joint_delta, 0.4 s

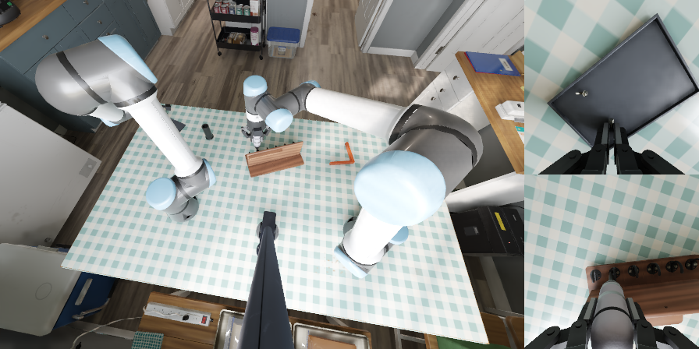R joints 46 20 93 113 91 29, 393 107 174, 2 1 -100, 29 -96 0, 35. L joints -45 22 116 138 93 79, 515 704 29, -3 4 -100, -82 -57 0, 5. Camera -100 9 842, 42 6 -91, 15 -99 0

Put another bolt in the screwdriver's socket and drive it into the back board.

R500502502503502501491 L500501500501500505495
